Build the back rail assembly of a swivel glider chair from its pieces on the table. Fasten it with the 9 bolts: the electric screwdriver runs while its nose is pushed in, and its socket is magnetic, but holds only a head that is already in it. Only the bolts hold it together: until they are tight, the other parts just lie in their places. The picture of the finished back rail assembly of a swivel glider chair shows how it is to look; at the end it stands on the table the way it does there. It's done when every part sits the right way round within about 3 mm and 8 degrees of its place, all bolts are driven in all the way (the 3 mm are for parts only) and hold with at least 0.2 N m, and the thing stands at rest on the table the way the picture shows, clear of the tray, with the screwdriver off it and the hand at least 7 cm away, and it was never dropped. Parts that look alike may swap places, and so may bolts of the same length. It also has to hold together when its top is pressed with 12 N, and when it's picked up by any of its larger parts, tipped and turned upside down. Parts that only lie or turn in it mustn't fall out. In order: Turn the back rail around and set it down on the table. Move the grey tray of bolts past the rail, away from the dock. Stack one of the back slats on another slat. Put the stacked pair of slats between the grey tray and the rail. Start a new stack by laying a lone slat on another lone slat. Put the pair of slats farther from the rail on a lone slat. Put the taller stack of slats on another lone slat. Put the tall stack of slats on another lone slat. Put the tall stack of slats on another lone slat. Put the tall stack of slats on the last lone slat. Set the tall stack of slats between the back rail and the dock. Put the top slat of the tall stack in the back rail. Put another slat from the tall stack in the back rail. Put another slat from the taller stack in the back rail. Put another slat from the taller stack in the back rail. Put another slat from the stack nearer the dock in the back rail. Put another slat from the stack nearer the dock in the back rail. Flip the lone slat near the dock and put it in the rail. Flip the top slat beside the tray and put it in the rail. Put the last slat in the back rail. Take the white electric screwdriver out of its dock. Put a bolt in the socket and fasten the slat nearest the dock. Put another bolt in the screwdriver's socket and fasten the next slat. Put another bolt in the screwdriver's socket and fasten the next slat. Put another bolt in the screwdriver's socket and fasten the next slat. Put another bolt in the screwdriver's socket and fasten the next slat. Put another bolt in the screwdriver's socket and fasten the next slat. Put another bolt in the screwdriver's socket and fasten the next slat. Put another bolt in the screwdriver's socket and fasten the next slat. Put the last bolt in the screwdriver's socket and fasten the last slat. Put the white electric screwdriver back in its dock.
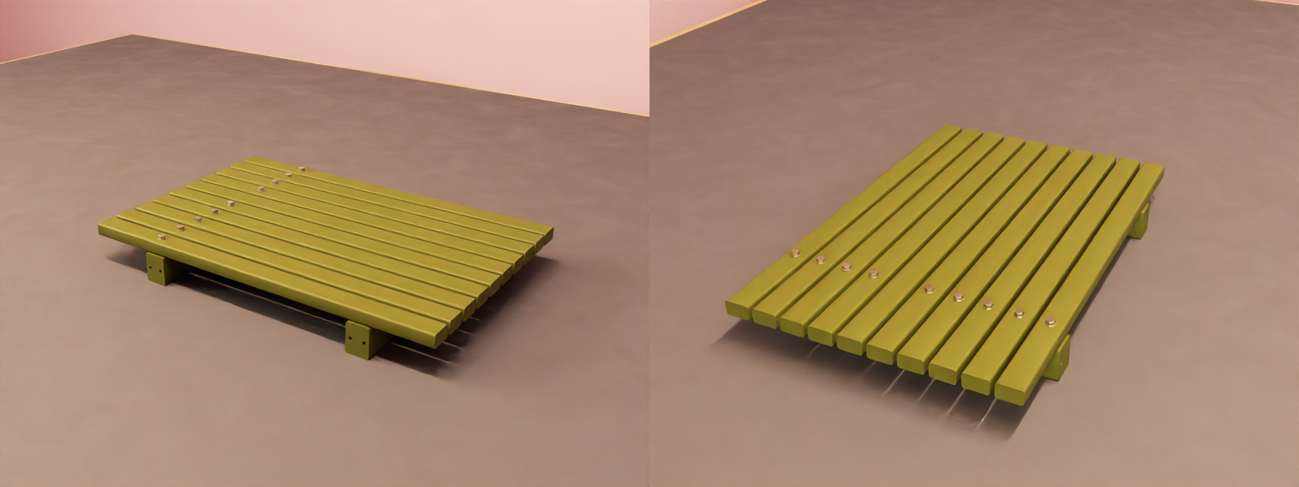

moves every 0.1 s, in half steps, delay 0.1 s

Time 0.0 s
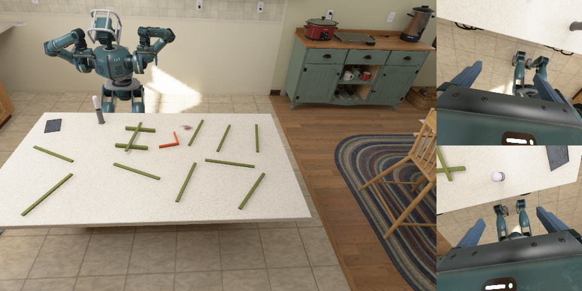C539 R295692667502600501400502494110e234672694 L387694699501600501400501494110e416663763

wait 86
R500498500 L500498500
R500488500e500488500 L500488500e500488500
R500472500e500472500 L500472500e500472500
R500458500e498456500 L500458500e500456500
R500448500e498446500 L500448500e502446500
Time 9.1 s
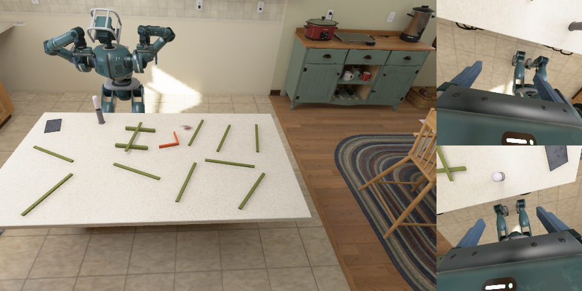C539 R295690667502600501400502494110e234669694 L387692699501600501400501494110e416660763

R500444500e498442498 L500444500e502442500
R500446500e497444495 L500446500e504442501
R500452500e495448493 L500454500e508446499
R500466500e495458493 L500466500e510456500
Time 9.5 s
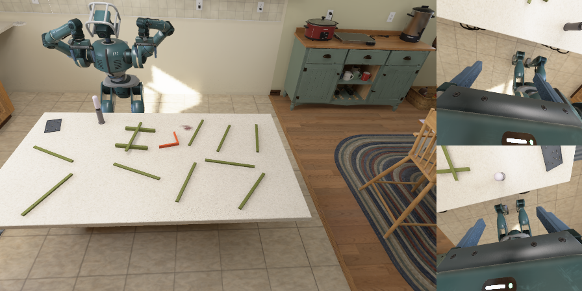C539 R295678667502600501400502494110e235658695 L387680699501600500400501494110e415649763

R500484500 L500484500e508474499
hold
R500500500 L500500500
hold
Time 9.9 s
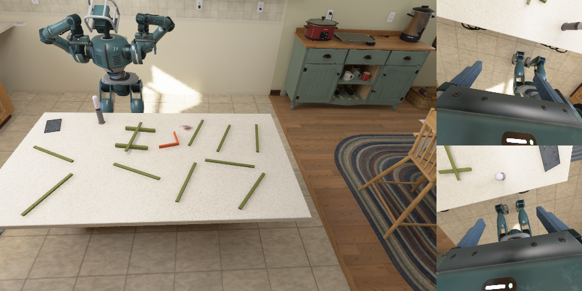C539 R295672668502600501400502494110e234652694 L387674699501600501400501494110e416643763

hold
hold
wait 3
L504500501
L510500500497496504500
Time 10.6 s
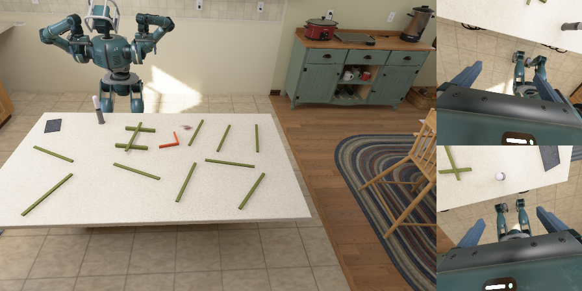C539 R295672668502600501400502494110e234652694 L387674699501600501400501494110e416644763

L521502497495492505500
L531502497495490507500e514514516
L539504498492488511500
L547508498492486513500e522528524
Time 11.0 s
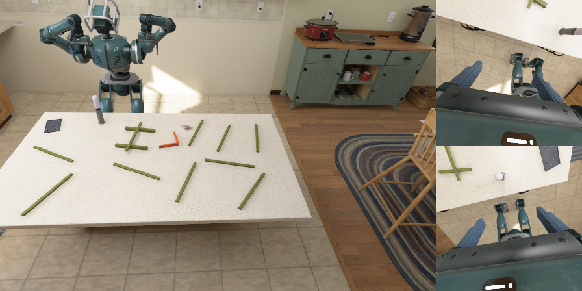C539 R295672668502600501400502494110e234652694 L391674699498600498401497489110e418646765

L553514497491484515500
L559518496489482516500e528542525
L566526495489480518500e530548525
L566536493491480521500e531556521
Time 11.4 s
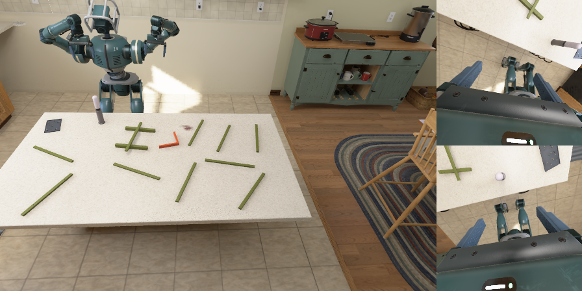C539 R295672667502600501400502494110e234652694 L403677698487599489404484477110e424654770

L567546489490480523500
L563556484492482523500e531572509
L556566477494484525500
L545576471494486523500e525576494
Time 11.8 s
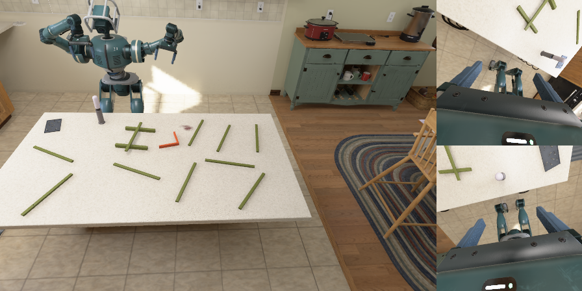C539 R295672667502600501400502494110e234652694 L417687696472594479413466465110e432669774

L534586463496488524500
L518590454498492522500e519580471
L501594443501496520500
L482594434501500518500
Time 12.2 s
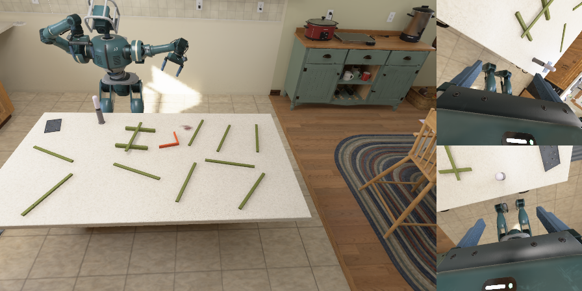C539 R295672668502600501400502494110e234652694 L425706688457586473424449459110e437687770

L465592427502504514500e502570436
Re501502496 L450586421502508511500e494558426
L436576419501512504500e489542419
L421574412502516500500e481538406
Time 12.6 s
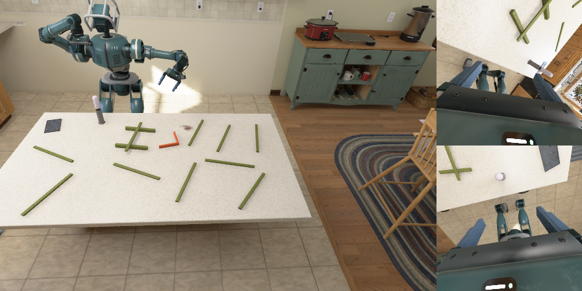C539 R295672667502600501400502494110e233651694 L418725672446581476430441461110e437702757

L418560418503518494500e476520409
L419554428502518490500e471508414
L422544433498520486500e467498418
L425538437497520481500e464488421
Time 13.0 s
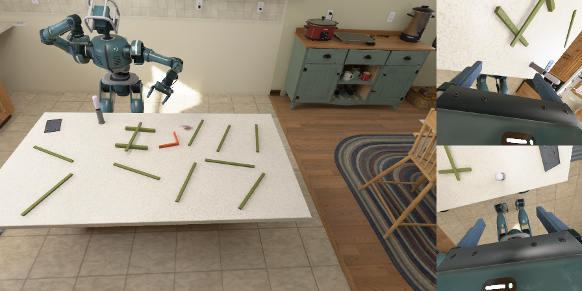C539 R295672667501600501400502494110e234652694 L400740654446583485423444470110e432708735

L431530440498520477500e462482423
Re502500500 L438522445496520475500e457474428
L450512449494518473500e457468438
Re496494497 L457506454492518472500e458462445
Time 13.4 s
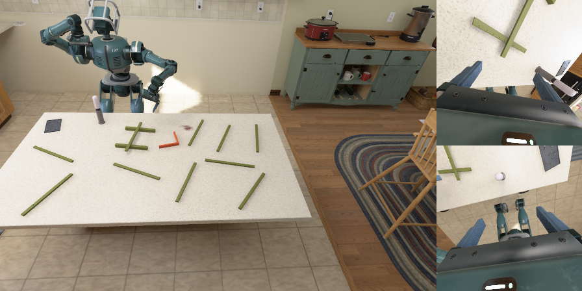C539 R295672667501600501400501494110e234653694 L385747641458591492411458484110e423704718

L466504458491516470500e459464453
Re498496500 L474496459490514472500e462460461
R500502500 L481492465490514474500e463464466
L489488468492512474500e466466472
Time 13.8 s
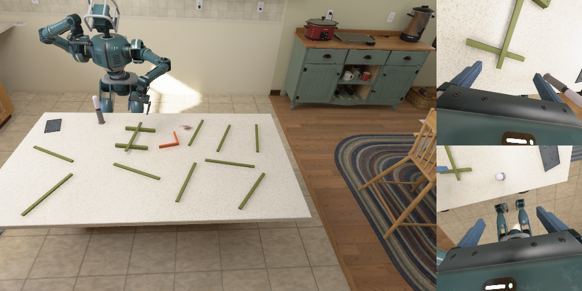C539 R295672667502600501400502494110e233651694 L377748631478597490403477498110e414695707

L493484470492508476500
L494486477493506481500e474472484
L497488481494506485500
L500488486496504489500
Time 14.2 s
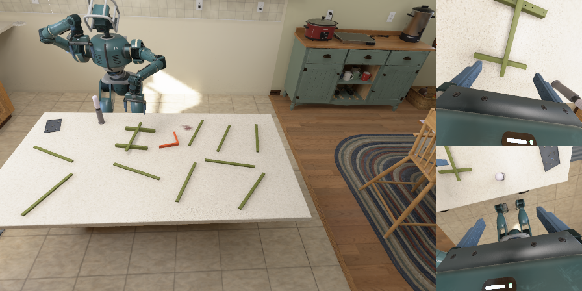C539 R295672667502600501400502494110e233651693 L376745625494599486400495506110e407689702

L499492492497502493500e490486496
L501496496497502495500
L500498498
hold
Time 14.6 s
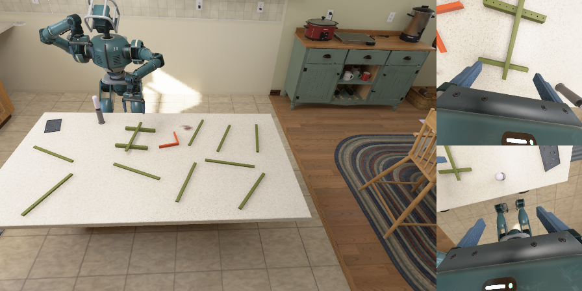C539 R295672667502600501400502494110e234652694 L376743623500599483400501508110e405686700

hold
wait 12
R502500500500500498500
R508500503501502496500
R513502504501504492500
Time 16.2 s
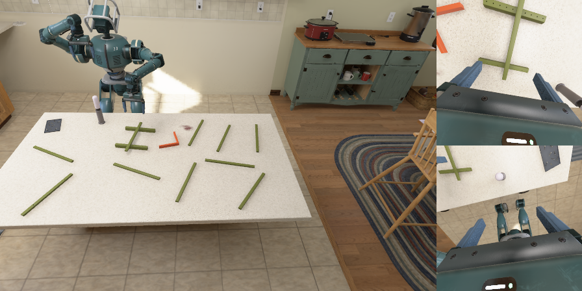C539 R295672667502600501400502494110e234652694 L376743623500598483400502509110e405686700

R521502506504504488500e496500501
R527502508505506485500
R535500512506508479500e491500505
R540500515508510475500
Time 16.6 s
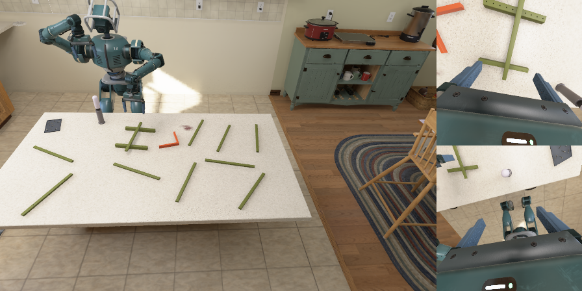C539 R300673669511599503401511498110e233652694 L376743623500598483400502509110e405686700

R544496517510514473500e489500504
R549492520515516470500e487496506
R553486525518518466500e485498504
R556480527522520463500e483502503
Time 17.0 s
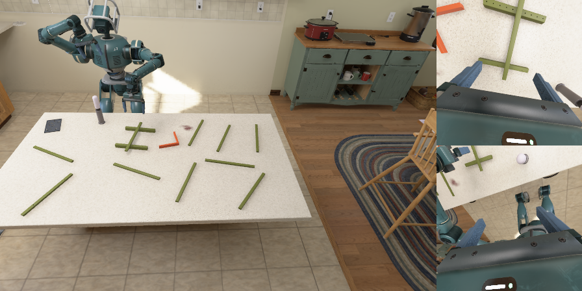C539 R308672672528596508404528507110e231652695 L376743622500598483400502509110e405686700

R560472528527524462500e483502503
R559464526531526460500e483500503
R559456526537530457500e481500505
R557446522543532458500e479502505
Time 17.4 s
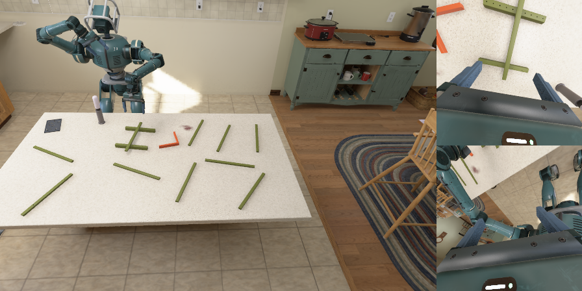C539 R322666679559579518421551534110e227652695 L376743623500598483400502509110e405686700

R552438517548534457500e481504505
R547430508554536456500e477504506
R537424498560536457500e477504506
R529422484564538458500e477504506
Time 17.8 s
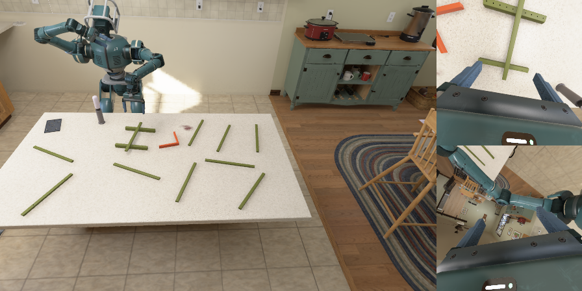C539 R334653683585548522452552571110e223652697 L376743623500598483400502509110e405686700

R519422471568540456500e476506508
R507422455572540457500
R494428440574540457500e477504506
R484440426572540457500
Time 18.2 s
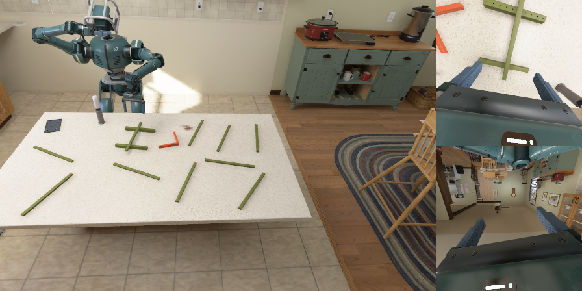C539 R339636677599509509490516598110e218653698 L376743623500598483400502509110e405686700

R472454412566544458500
R460472400561546461500
R445488392558550465500e480504509
R432512385555554471500
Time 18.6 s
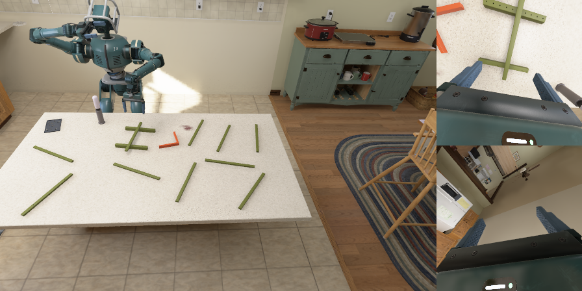C539 R335626662596484479516469594110e214654700 L376743623500598483400502509110e405686700

R415544375558558477500
R401574374562558482500e480518499
R384604380570558483500e477530494
R365642385580560479500
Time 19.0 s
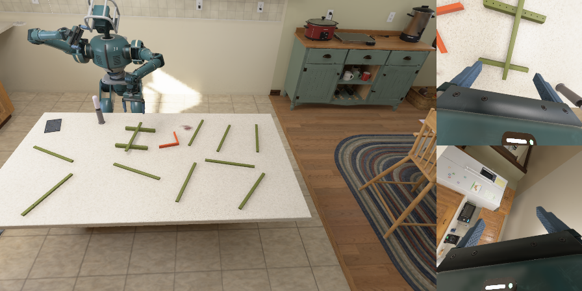C539 R319631636574485435537428559110e209657700 L376743623500598483400502509110e405686700

R350674401590562470500
R338704425600568460500
R331724454603576452500
R345714491595576451500
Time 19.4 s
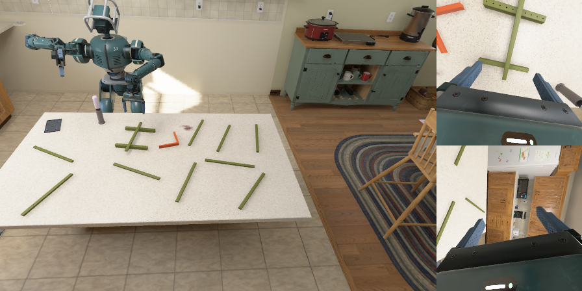C539 R288665612538527412530406484110e202667699 L376743623500598483400502509110e405686700

R363694518584576455500
R382670539573574461500
R399646550562570468500
R413626559555566475500
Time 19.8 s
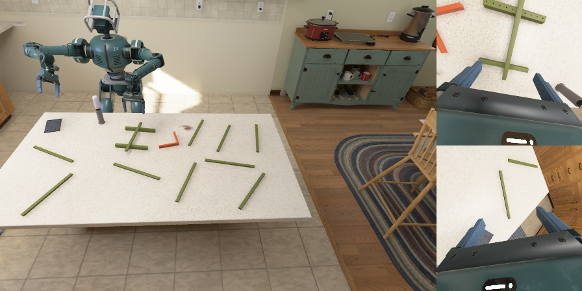C539 R253714612510579439465445424110e195679700 L376743622500598483400502509110e405686700

R425610563552562482500
R437592563545554487500
R447576562538548490500
R454564559536544492500
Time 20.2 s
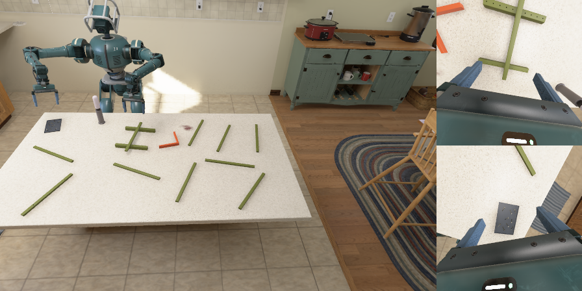C539 R237737623502595468428479434110e190687703 L376743623500598483400502509110e405686700

R463550551531538495500
R471540544525530498500
R478530537518524499500e490518509
R486522526514518498500
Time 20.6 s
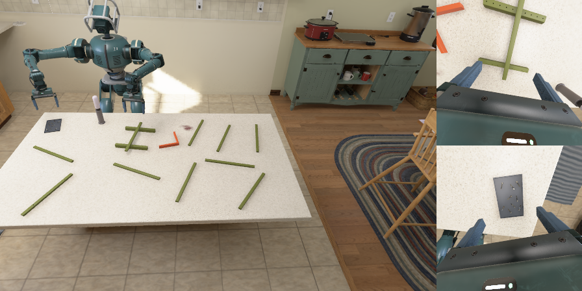C539 R226751637501600494408499460110e187691705 L376743622500598483400502509110e405686700

R491512515508510499500
R497506508
hold
R500500500500500500500
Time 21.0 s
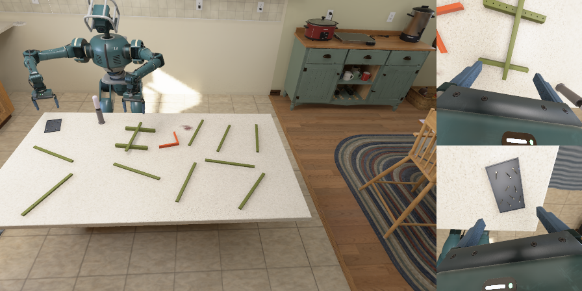C539 R224754641502600501405502468110e186693706 L376743623500598483400502509110e405686700

hold
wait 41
L500502500500500500487
L501510496
L499520492502500500477
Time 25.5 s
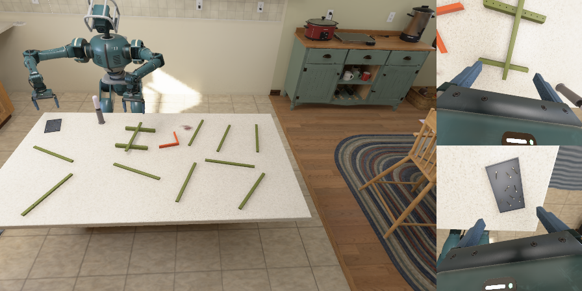C539 R224754641502600501405502468110e186693706 L376743623500598483400502509106e405686700

L498532488
L498542486500500500482
L498546486
L497548483500500500482
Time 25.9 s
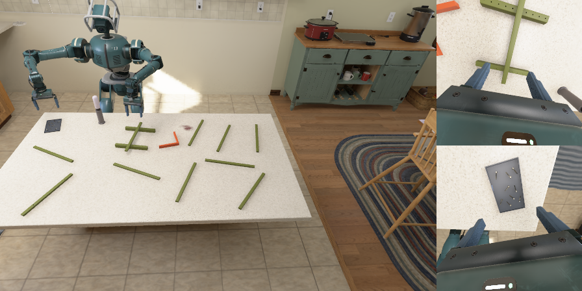C539 R224754641502600501405502468110e186693706 L375749620500599484400501509078e402689698

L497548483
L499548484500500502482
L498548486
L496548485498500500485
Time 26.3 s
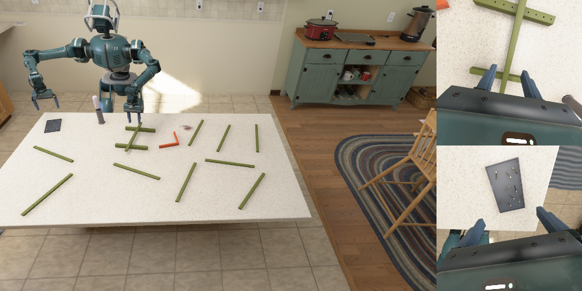C539 R224754641502600501405502468110e186693706 L375761616499599484400501509047e398696695

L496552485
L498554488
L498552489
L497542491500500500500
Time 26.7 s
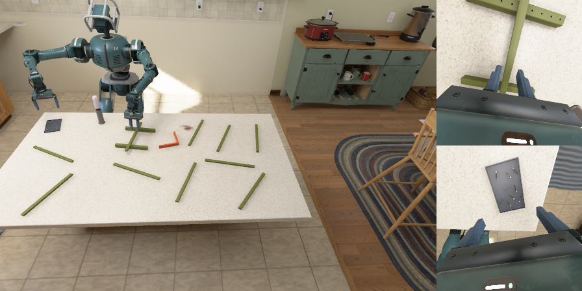C539 R224754641502600501405502468110e186693706 L374771614499599483400501509032e393703693

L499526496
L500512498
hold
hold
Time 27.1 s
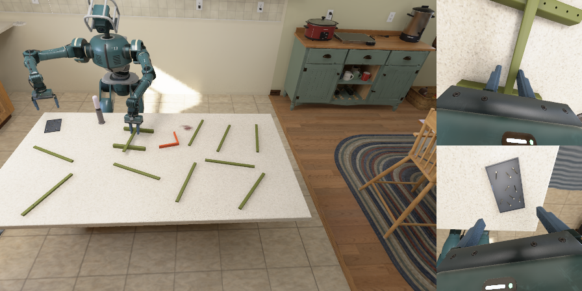C539 R224754641502600501405502468110e186693706 L374778612499599483400501509033e389707692

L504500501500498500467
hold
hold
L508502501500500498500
